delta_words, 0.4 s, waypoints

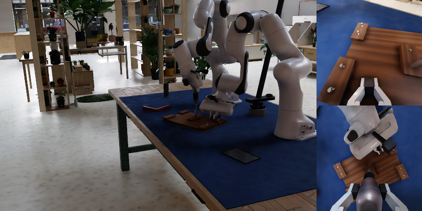R 201 412 1873, 35 93 12, 32 0 -95, 34. L 296 580 1853, -46 58 -67, -82 0 57, 0. Camera 610, -1 26 97, 100 3 0

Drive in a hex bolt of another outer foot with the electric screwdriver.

R up 19 near 4 tipaway 0 close 34 L right 1 down 4 near 1 tipaway 0 open 1
